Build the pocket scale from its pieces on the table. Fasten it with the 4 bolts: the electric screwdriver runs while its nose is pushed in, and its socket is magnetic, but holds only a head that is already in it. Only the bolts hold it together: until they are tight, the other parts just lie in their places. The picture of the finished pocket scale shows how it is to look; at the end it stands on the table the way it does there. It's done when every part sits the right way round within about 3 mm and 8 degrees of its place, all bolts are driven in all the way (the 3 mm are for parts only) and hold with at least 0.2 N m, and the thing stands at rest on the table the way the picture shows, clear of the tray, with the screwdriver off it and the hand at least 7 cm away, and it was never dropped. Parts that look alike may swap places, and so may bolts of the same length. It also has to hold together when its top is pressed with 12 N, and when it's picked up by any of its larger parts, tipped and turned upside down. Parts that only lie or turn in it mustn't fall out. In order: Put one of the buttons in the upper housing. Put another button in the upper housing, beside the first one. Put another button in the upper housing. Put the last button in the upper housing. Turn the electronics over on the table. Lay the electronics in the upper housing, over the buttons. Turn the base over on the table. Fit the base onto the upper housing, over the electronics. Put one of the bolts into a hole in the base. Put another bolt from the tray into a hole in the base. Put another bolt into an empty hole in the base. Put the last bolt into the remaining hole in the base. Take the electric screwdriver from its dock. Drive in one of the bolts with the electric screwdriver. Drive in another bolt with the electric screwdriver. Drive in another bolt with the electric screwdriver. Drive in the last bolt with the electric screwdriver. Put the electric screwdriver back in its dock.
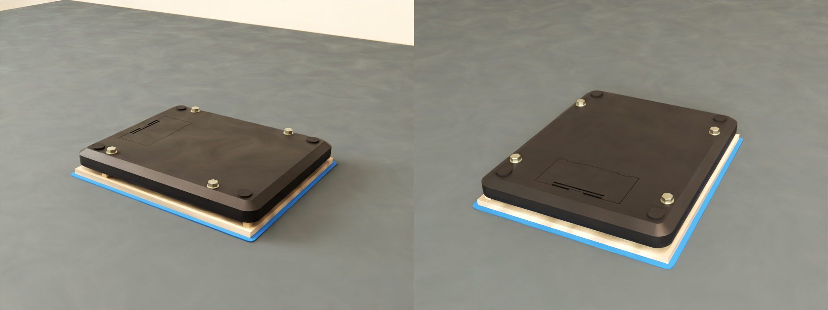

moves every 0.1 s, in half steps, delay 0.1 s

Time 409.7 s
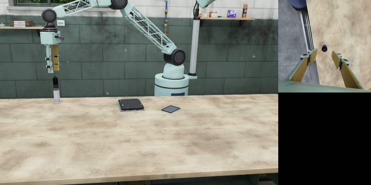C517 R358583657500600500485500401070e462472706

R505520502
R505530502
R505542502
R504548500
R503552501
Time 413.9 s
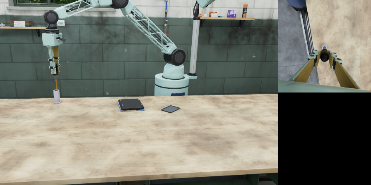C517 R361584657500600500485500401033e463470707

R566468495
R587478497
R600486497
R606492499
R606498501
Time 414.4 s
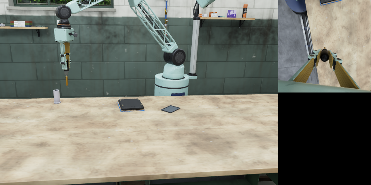C517 R382578657498600500485499401033e479454709

R606502501
R606504499
R605508497
R605510497
R606510499
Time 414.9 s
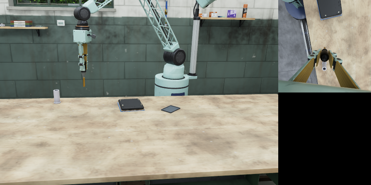C517 R411580656498600500485499401033e499440712

R606512499
R603516498
R602522496
R600526497
R598528498
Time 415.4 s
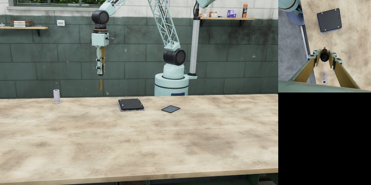C517 R440585656498600500485500401033e515431714

R597526499
R585530497
R572534497
R552534498
R534528497
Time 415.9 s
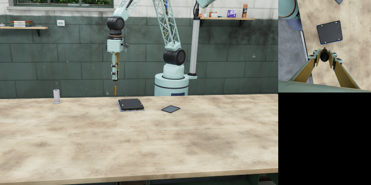C517 R463594655498600500485500401033e525427713

R517520499
R506512499
R500506500
hold
R500498500
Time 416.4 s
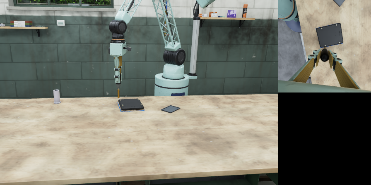C517 R467599655500600500485500401033e525428711

hold
hold
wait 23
R502498499
R506500499
R512502497
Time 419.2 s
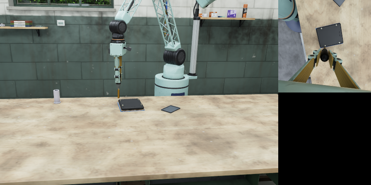C517 R467599655500600500485500401033e525428711

R515506495
R514508496
R508508498
R504508500
R500508500
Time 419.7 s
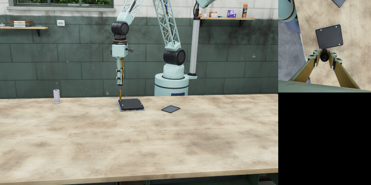C517 R470601654500600500485500401033e526429710

R500506500
R500508500
R500510500
R500512500
R500512500
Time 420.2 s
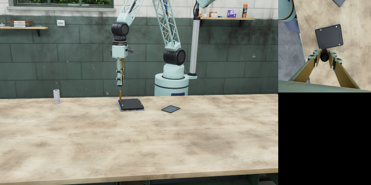C517 R470602654500600500485500401033e525429709

R501512502
R501510502
R503510501
hold
hold
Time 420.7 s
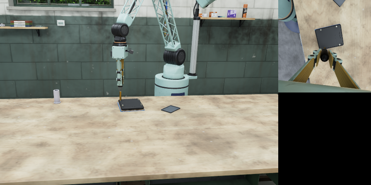C517 R470603654500600500485500401033e524429709

hold
hold
hold
R501510502
hold
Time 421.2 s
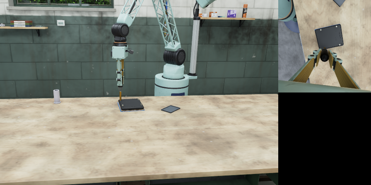C517 R470604654500600500485500401033e524429708

hold
hold
hold
hold
hold
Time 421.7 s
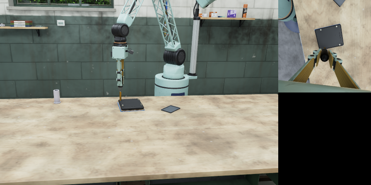C517 R470604654500600500485500401033e524429708

hold
hold
R501510502
hold
hold
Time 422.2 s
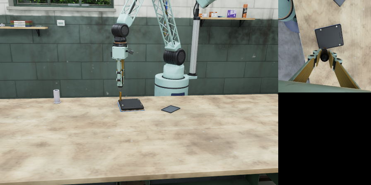C517 R470604654500600500485500401033e524430708

hold
hold
hold
hold
R500508500
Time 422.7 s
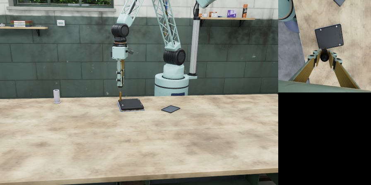C517 R470604654500600500485500401033e524430708

hold
R501510502
hold
hold
hold
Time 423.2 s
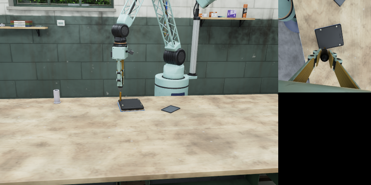C517 R470604654500600500485500401033e524430708

hold
hold
hold
hold
hold
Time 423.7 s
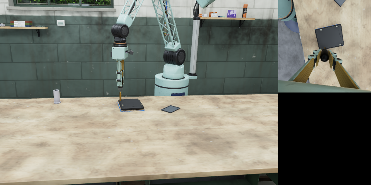C517 R470604654500600500485500401033e524430708

R500508500
hold
hold
hold
hold
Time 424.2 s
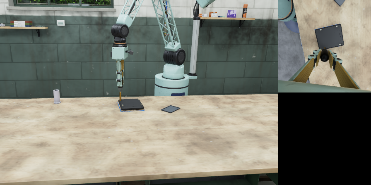C517 R470604654500600500485500401033e524430708

hold
hold
hold
R501506502
R501504502
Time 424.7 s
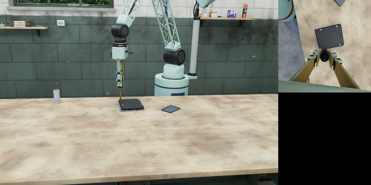C517 R470604654500600500485500401033e524430708

R500500500
R500496500
R503490501
R504486503
R511478504
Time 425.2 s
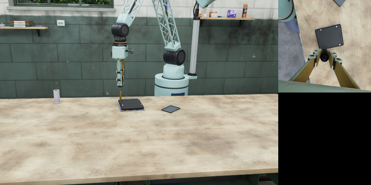C517 R470603654499600500485500401033e524429709

R518478505499500498500
R537482509
R555488514
R569494516
R575498518
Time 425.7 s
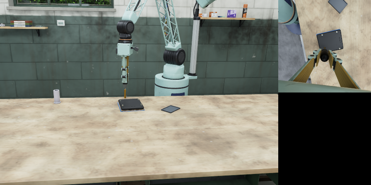C517 R480599656499600499485499401033e532425713

R576498520
R568496519
R551496514
R530498508
hold
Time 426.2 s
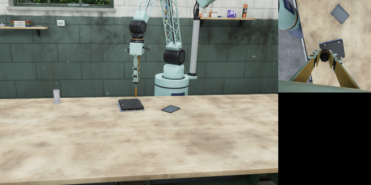C517 R497598661498600499485499401033e543421719

hold
hold
R500498500
hold
hold
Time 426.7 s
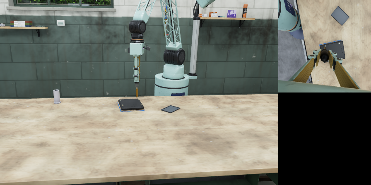C517 R498598661500600500485500401033e543421719

hold
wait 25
R504500498
R507502497
R510506498
R512508497
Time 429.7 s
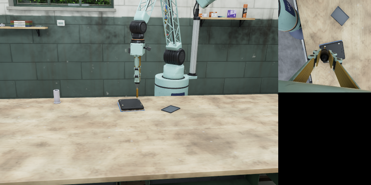C517 R499599660500600500485500401033e543421718

R509510496
R505510497
R502508499
R501504502
R501506502
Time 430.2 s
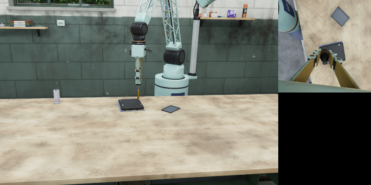C517 R501601660500600500485500401033e542422716

R501510502
R500512500
R501512502
R503512501
R503514501
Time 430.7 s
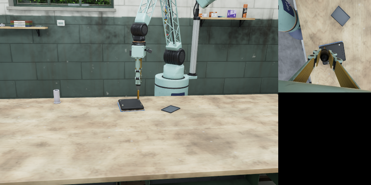C517 R501602660500600500485500401032e542422716

R503514501
hold
hold
hold
hold
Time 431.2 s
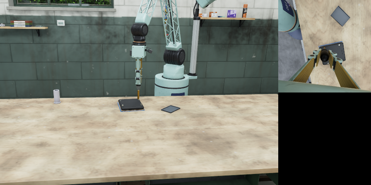C517 R501603660500600499485499401033e542422716

R502512499
hold
hold
R500512500
R501512502
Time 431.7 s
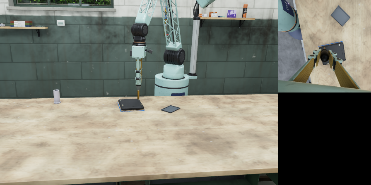C517 R501603660500600500485500401033e542422715

hold
hold
R502512499
hold
hold
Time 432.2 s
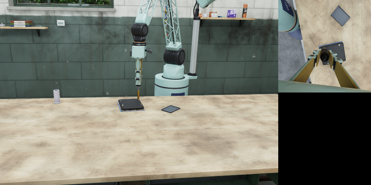C517 R501603660499600500485500401033e542422715

R503512501
hold
R500512500
R500512500
hold
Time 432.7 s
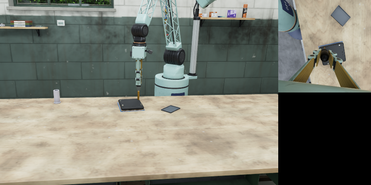C517 R501604660500600499485499401032e542423715

hold
hold
hold
R499508503
hold
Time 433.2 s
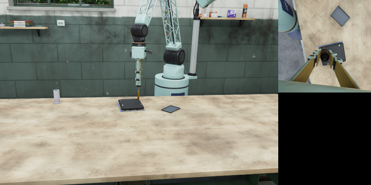C517 R501604660500600499485499401033e541423715

hold
hold
hold
hold
hold
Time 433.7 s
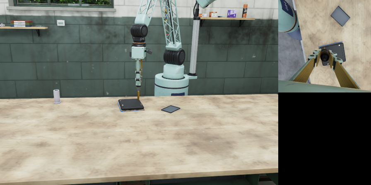C517 R501604660500600499485499401033e541423715

hold
hold
hold
hold
hold
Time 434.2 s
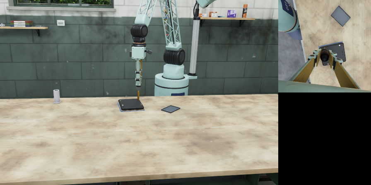C517 R501604660500600499485499401032e541423714

hold
hold
hold
hold
hold
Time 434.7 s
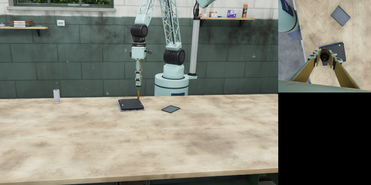C517 R501604660500600499485499401032e541423714

hold
hold
hold
R500502500
R500498500
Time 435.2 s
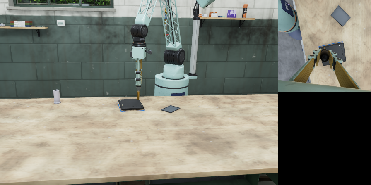C517 R501604660500600499485499401032e541423714

R500494500
R501490502
R500484500
R499478494
R500478482
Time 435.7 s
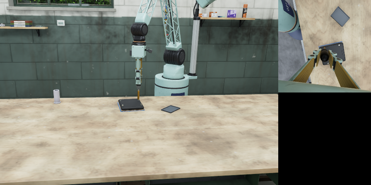C517 R501602660500600499485499401032e542422716

R503486463
R503490445
R503494432
R503496426
R504500429
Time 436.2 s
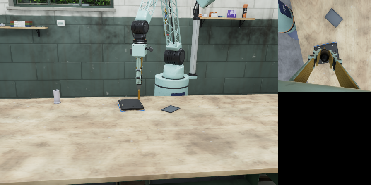C517 R502598646500600501485501401032e543423711

R508500441
R507500459
R502500477
R500498491
hold
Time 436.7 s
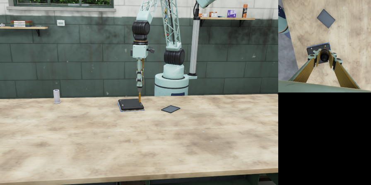C517 R503599634500600500485500401032e542427703

hold
hold
hold
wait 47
R504498498
R506500499
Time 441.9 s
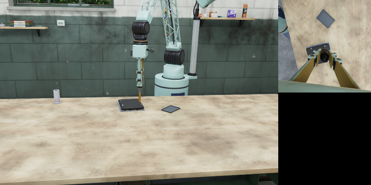C517 R503599634500600500485500401032e542426703

R511502499
R514504498
R513506499
R508508498
R503508501
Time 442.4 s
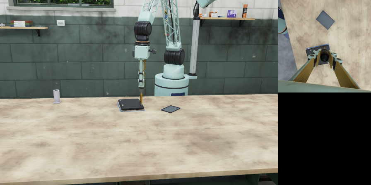C517 R506600634500600500485500401032e543426702

R500506500
R500506500
R500506500
R500506500
R499510498
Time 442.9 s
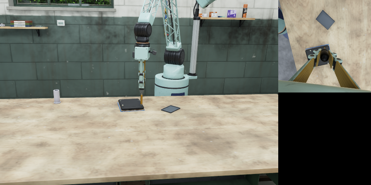C517 R506602634500600499485499401032e543427701

R501510497
R501510497
hold
R503510501
hold
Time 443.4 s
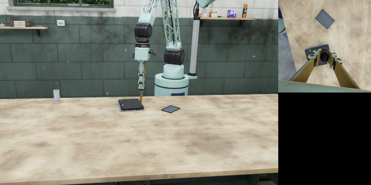C517 R506602633499600500485499401032e543427700

hold
hold
hold
hold
hold
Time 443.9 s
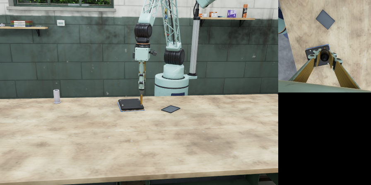C517 R506603633499600501485500401032e543428700

hold
hold
hold
hold
hold
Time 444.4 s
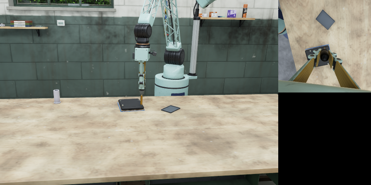C517 R506603633500600500485500401032e542428699

R499506498
hold
R499506498
R500506500
hold
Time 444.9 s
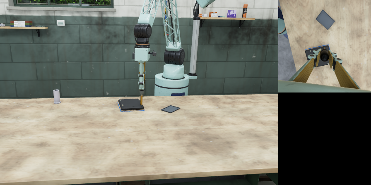C517 R506603633500600501485501401032e542428699

R500506500
hold
hold
hold
hold
